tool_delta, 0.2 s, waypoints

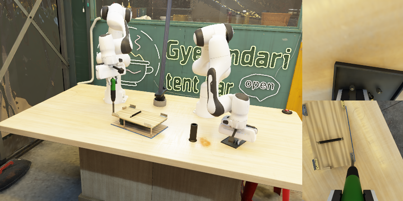R -215 439 1496, 17 97 -17, -69 0 -73, 30. L 499 700 1284, 6 99 9, -82 -1 57, 9. Camera 717, 1 34 94, 100 -3 0

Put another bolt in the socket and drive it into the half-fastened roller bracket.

R500498499500500500470 L500500500500500500491
